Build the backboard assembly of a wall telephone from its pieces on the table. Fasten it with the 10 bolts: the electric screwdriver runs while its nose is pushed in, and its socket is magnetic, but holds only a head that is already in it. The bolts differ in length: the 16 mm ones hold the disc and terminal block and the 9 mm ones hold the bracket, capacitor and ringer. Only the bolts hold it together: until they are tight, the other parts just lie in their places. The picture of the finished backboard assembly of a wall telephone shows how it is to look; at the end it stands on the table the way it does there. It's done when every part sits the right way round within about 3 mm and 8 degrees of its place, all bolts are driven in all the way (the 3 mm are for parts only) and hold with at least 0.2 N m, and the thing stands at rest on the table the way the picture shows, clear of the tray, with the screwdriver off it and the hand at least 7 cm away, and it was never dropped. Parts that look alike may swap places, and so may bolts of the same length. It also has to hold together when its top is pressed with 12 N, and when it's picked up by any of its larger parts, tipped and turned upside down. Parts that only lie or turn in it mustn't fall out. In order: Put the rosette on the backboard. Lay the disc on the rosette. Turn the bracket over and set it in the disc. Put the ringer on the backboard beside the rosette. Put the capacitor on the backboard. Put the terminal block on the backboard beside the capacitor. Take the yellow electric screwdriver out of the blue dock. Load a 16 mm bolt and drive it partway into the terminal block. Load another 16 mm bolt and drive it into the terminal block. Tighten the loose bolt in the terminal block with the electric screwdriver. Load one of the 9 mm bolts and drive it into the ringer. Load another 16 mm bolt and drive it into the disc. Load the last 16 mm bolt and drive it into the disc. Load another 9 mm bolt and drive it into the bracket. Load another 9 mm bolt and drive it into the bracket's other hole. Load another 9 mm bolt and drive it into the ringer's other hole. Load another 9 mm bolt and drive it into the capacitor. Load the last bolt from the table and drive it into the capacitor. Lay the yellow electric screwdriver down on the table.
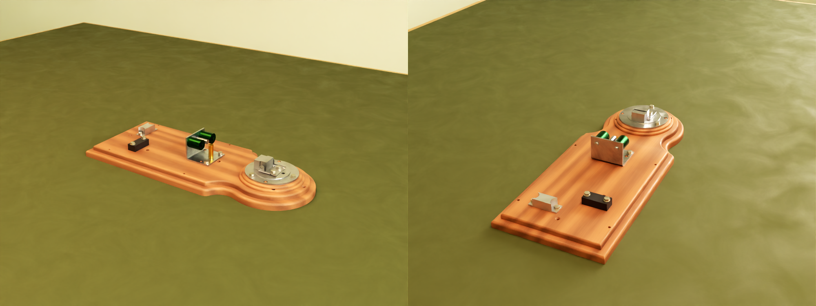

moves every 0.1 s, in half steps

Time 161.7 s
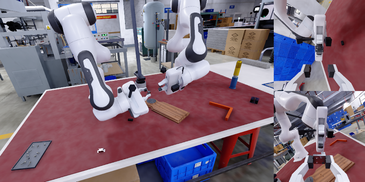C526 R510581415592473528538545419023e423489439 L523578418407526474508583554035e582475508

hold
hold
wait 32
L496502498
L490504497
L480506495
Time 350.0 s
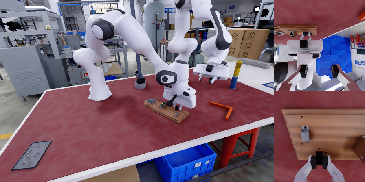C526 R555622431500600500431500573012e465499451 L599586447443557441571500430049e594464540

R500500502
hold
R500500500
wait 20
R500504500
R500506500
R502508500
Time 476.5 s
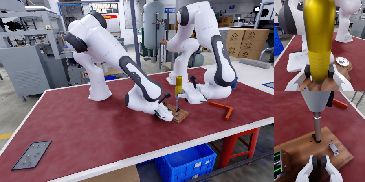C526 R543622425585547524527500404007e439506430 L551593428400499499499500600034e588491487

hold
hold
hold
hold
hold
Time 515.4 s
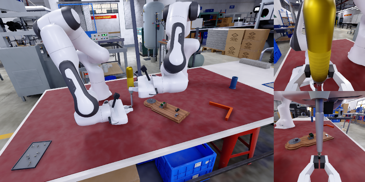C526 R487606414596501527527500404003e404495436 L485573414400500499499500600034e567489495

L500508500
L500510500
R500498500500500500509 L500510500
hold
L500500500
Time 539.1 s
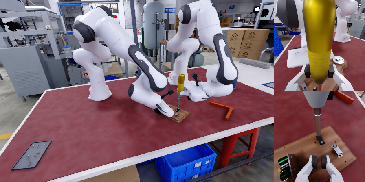C526 R544619428578559522527500404009e447497439 L555592433400499499499500600034e590489489

L500502498
L500502498
L500502500
hold
hold
L500504500
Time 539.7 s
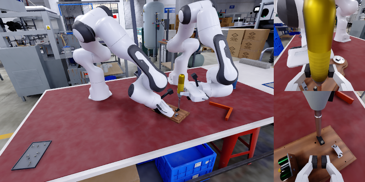C526 R544619428578559522527500404009e447497439 L555593432400499499499501600034e590489488

hold
L500504500
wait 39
L500504502
hold
hold
L500504502
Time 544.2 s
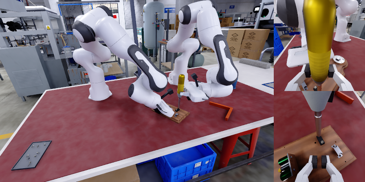C526 R544619428578559522527500404009e447497439 L555593433400499499499501600034e590490488

hold
L500506502
hold
L500506502
hold
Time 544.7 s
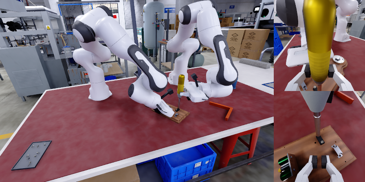C526 R544619428578559522527500404009e447497439 L556594433400499499499500600034e590490488

hold
hold
hold
hold
hold
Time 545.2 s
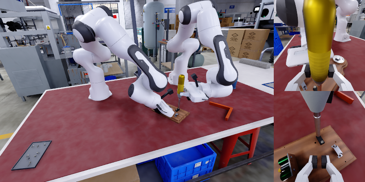C526 R544619428578559522527500404009e447497439 L556594433400499499499500600034e590490488

hold
hold
hold
hold
hold
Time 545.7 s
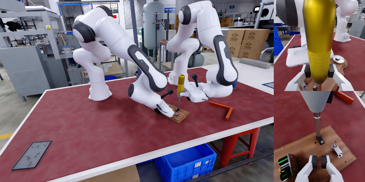C526 R544619428578559522527500404009e447497439 L556594433400499499499501600034e590490488

hold
hold
hold
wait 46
R500502502500494500500
R500504504500488498500
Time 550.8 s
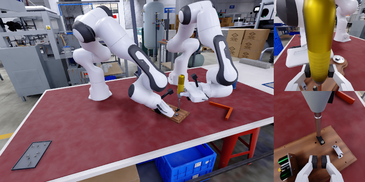C526 R544620428577559524530500405009e447497439 L556594433400499499499500600034e590490488

R502506506500478498500 L500504502
R502508506500472498500
R502508506500472498500
R498510506500478500500 L500506500
R500506506500486500500
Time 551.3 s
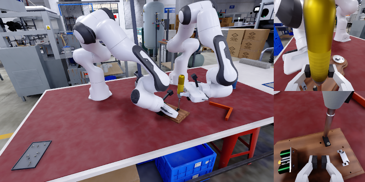C526 R544622430570558541550500414009e448499438 L556594433400499499499501600034e590490488

R500504502
hold
R498504500
hold
hold
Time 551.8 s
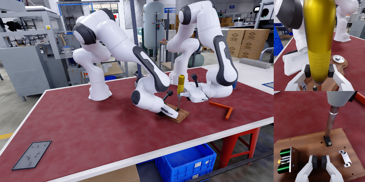C526 R544623430570558542551500414009e448500438 L556594433400499499499501600034e590490488

L500506502
R500502500
hold
R500502500
R500502500 L500506500
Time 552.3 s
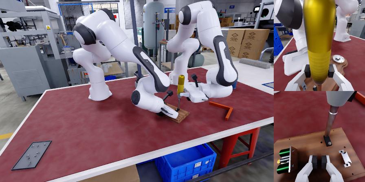C526 R544623430570558542551500414009e448500438 L556594433400499499499501600034e590490487

hold
R500502500
hold
R500502500
hold
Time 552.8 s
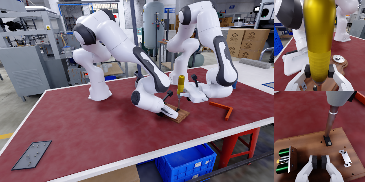C526 R544623430570558542551500414009e449500438 L556594433400499499499501600034e590490487

hold
hold
hold
hold
hold
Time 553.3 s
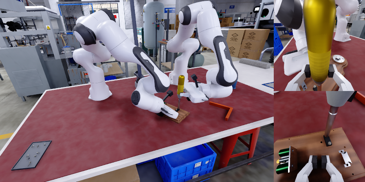C526 R544623430570558542551500414009e449500438 L556595433400499499499501600034e590490487

L500506502
hold
hold
L502506500
hold
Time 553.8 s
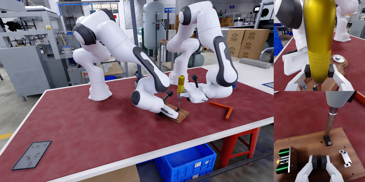C526 R544623430570558542551500414009e449500438 L556595433400499499499501600034e590491487

hold
L500504502
hold
hold
hold
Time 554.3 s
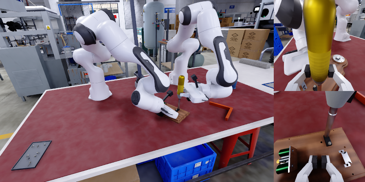C526 R544623430570558542551500414009e449500438 L556595433400499499499501600034e590491487

hold
hold
L500506502
hold
hold
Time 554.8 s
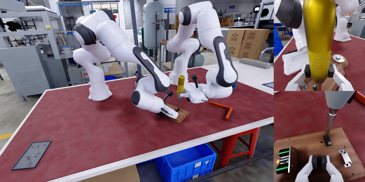C526 R544623430570558542551500414009e449500438 L556595433400499499499501600034e590491487

hold
hold
hold
L500504500
hold
